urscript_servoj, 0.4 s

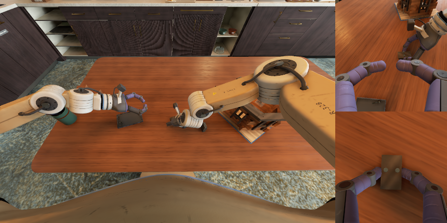R joints 86 4 -121 97 -45 -37 -118, 419 -39 17, 45 21 -87, 42 -91 0, 27, tips 0 -22 145, 0 22 146. L joints 55 54 -66 118 -33 -6 158, 419 101 180, 36 -79 -50, -91 -41 0, 15, tips 0 16 130, 0 -15 131. Torso joints 485. Base. Head 0 55. Camera 95 2 583, 57 0 -82, 0 -100 0
servoj([1.4987, 0.0722, -2.1179, 1.6970, -0.7840, -0.6396, -2.0678]) # right
rq_move(201) # right
set_thumb([0.000, -0.022, 0.145]) # right
set_index([0.000, 0.022, 0.146]) # right
servoj([0.9557, 0.9453, -1.1603, 2.0533, -0.5770, -0.0987, 2.7631]) # left
rq_move(225) # left
set_thumb([0.000, 0.016, 0.130]) # left
set_index([0.000, -0.015, 0.131]) # left
set_torso([0.485])
set_base([0.000, 0.000, 0.0000])
set_head([-0.0001, 0.9611])

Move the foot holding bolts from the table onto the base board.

servoj([1.5561, 0.0902, -2.0769, 1.7567, -0.8593, -0.6171, -2.0044]) # right
rq_move(230) # right
set_thumb([0.000, 0.003, 0.134]) # right
set_index([0.000, -0.015, 0.127]) # right
rq_move(226) # left
set_thumb([0.000, 0.016, 0.129]) # left
set_base([0.000, 0.000, 0.0003])
set_head([0.0015, 0.9611])
